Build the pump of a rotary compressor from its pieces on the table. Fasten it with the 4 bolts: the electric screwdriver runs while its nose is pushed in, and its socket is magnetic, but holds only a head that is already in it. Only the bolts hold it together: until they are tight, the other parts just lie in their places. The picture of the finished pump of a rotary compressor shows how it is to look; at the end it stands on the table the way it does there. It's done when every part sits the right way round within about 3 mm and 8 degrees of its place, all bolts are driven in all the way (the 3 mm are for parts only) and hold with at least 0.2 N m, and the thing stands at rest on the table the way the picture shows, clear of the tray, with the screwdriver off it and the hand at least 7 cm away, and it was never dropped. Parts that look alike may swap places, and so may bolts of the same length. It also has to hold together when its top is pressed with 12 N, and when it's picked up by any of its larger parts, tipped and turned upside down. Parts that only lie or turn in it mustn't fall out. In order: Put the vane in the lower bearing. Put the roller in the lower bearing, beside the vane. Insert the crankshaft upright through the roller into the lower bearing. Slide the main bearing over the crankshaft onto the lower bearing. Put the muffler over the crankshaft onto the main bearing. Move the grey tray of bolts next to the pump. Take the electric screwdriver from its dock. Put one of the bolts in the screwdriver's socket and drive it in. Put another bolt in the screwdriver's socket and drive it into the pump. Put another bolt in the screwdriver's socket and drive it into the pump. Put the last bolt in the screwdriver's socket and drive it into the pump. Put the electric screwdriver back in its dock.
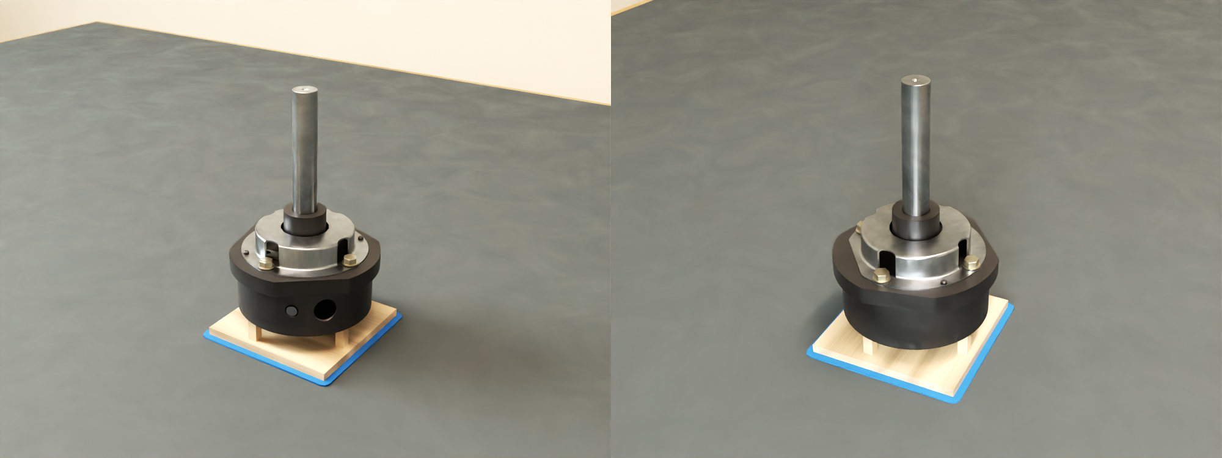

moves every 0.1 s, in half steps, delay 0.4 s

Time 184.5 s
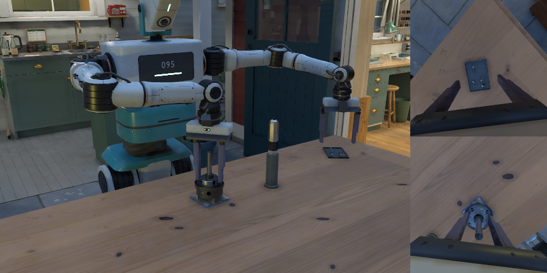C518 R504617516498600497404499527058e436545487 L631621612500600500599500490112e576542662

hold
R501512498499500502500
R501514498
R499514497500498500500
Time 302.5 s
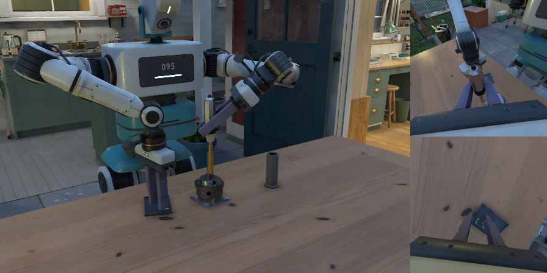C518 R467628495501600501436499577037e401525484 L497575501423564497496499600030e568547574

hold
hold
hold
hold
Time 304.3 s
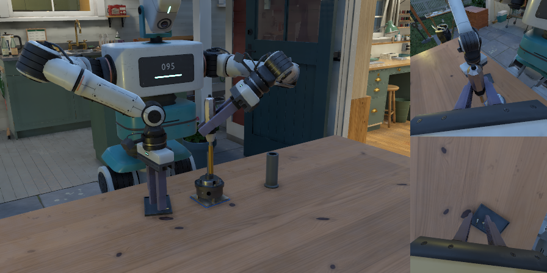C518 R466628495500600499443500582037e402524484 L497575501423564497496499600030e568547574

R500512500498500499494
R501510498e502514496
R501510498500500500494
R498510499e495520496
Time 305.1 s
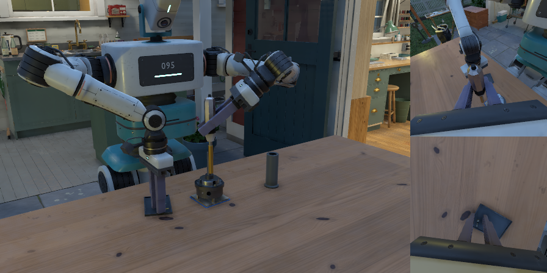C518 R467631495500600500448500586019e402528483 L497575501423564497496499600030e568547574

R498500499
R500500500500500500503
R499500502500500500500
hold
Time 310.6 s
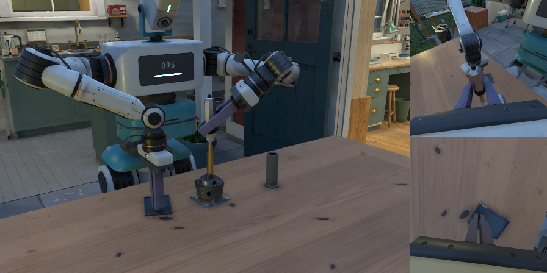C518 R466629497499600500446500584006e400528483 L497575501423564497496499600030e568547574

R493512517500492500500
R499516508e502518496
R501514503
R500510500e497518497
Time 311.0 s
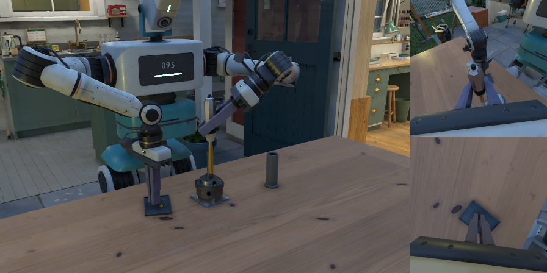C518 R463629504500600499433500575006e399528483 L497575501423564497496499600030e568547574

R500506500
hold
hold
hold
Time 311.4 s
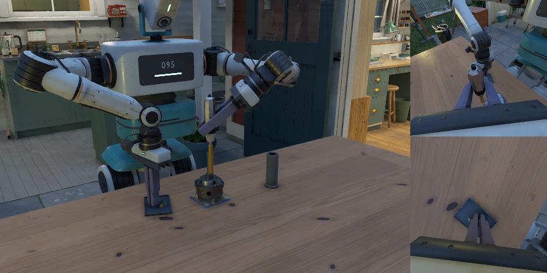C518 R462631506500600500432500573006e399530482 L497574501423564497496499600030e568546574

R498506499500500500508
hold
hold
hold
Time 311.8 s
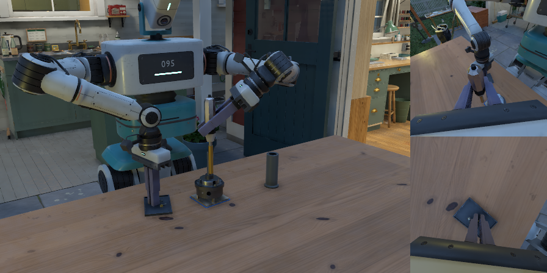C518 R462631506500600500432500573006e399531482 L497575501423564497496499600030e568546574

hold
hold
hold
R503500503
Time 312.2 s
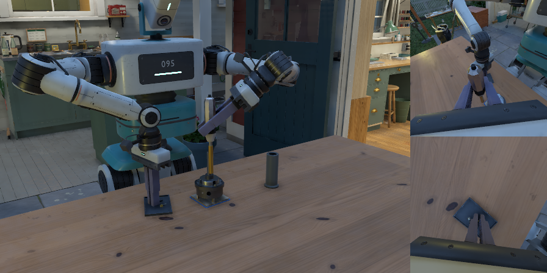C518 R462632506500600500432500573012e398531482 L497575501423564497496499600030e568546574

R507498505
R509498508
R512498512
R515500515
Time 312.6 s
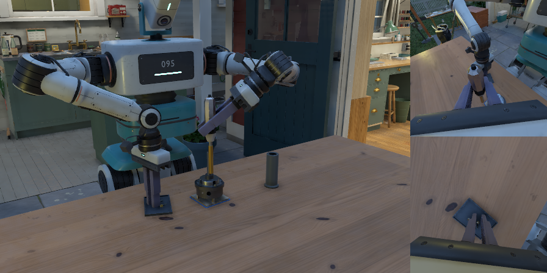C518 R462632506500600500432500573014e399532482 L497575501423564497496499600030e568546574

R516500513
R513500510
R510498507
hold
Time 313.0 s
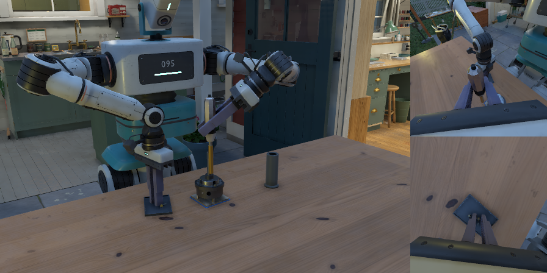C518 R465632509500600500432500573014e403532482 L497575501423564497496499600030e568546574

hold
hold
hold
R500500500500500500496
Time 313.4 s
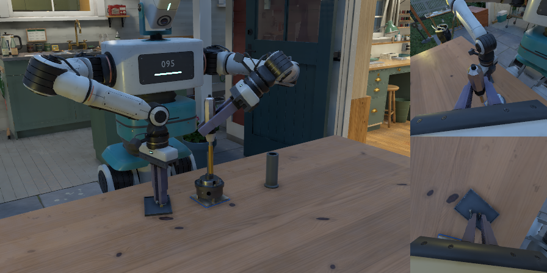C518 R467632510500600500432500573014e405532482 L497575501423564497496499600030e568546574

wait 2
R499500502500500500506
hold
R500500500
hold
R500504500
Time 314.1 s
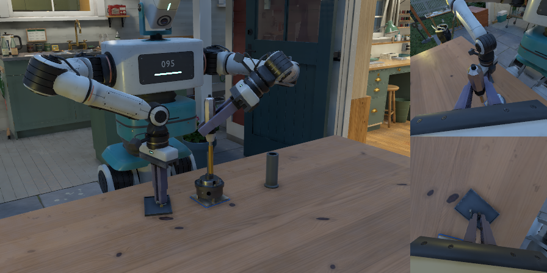C518 R467632510500600500432500573010e405532482 L497575501423564497496499600030e568546574

R500508500
R500510500
R500512500
R500500500
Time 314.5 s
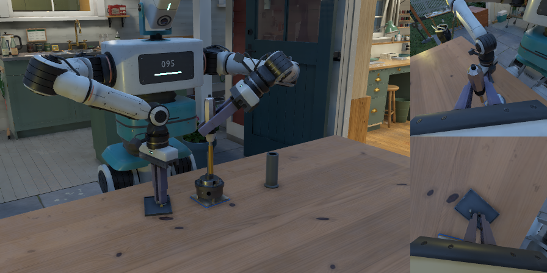C518 R467632510500600500432500573010e405532482 L497575501423564497496499600030e568546574

hold
hold
hold
hold
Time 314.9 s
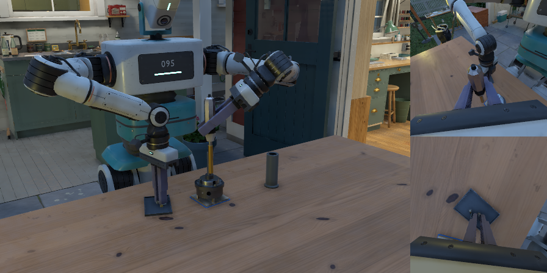C518 R467632510500600500432500573010e405533482 L497574501423564497496500600030e568546574

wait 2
R500504500
R500508500500500500497
hold
R500510500
hold
R501510498500500500497
hold
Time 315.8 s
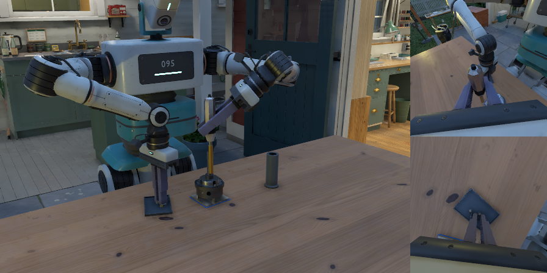C518 R467632510500600499432500573010e405533482 L497574501423564497496500600030e568546574

hold
hold
hold
R501510498500500500504
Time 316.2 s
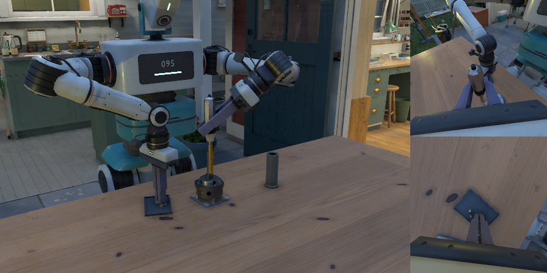C518 R467632510500600500432500573003e405533482 L497575501423564497496500600030e568546574

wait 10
R501506498
R501502498
R503494499501496498500
R503484499503490497500
R504478500506482496500
R506478501509472493500
R508482501515462491500
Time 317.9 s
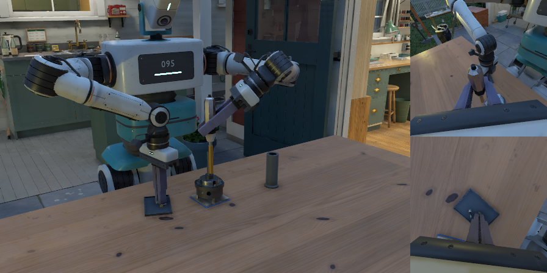C518 R467632510499600500432500573003e405533482 L497575501423564497496499600030e568546574

R511486500516452487500
R511488500519446482500
R512490498518444479500
R512492498516442477500
